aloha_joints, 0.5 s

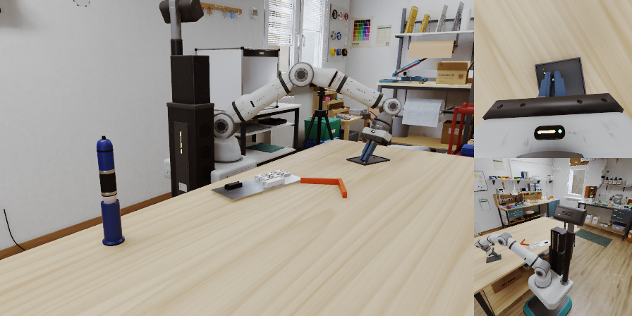R joints 66 51 65 -19 88 144, 237 -579 778, -46 21 -86, 43 91 0, 6. Torso joints 306. Base. Camera -1168 -1084 1147, 75 62 -25, 64 -77 0
[1.151, 0.890, 1.129, -0.340, 1.537, 2.514, 0.06, 0.306, 0.000, 0.000, 0.000]

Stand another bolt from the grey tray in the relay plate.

[1.174, 0.824, 1.185, -0.329, 1.527, 2.485, 0.00, 0.306, 0.000, 0.000, 0.000]
